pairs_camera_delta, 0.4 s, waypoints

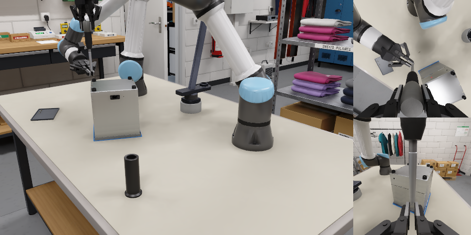R -385 -202 1460, 59 53 -61, -79 21 -58, 8. L -372 -385 1373, -1 94 34, 97 9 -24, 34. Camera 1275, 0 -94 -35

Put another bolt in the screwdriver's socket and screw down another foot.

R: position x=-4 y=-4 z=+5 grip=+1 | L: position x=+17 y=-13 z=-14 rotation rx=+0.0 ry=+0.5 rz=+0.2 grip=-9
